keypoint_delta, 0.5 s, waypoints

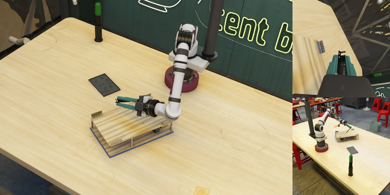R -46 1131 1253, -84 25 48, 9 -81 58, 15. Camera 1301, 4 66 75, 100 -5 0

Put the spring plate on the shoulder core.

R564548467473478420460496387
